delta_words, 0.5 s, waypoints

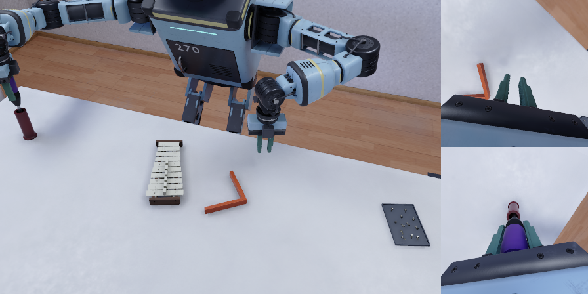R -695 779 1143, 0 100 1, -19 -1 98, 38. L 138 861 961, 0 100 0, 100 0 4, 20. Base. Camera 965, 0 67 75, 100 0 0

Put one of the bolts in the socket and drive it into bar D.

R right 10 up 74 away 8 tipnear 4 tipleft 4 close 36 L right 0 tipaway 0 B500500500
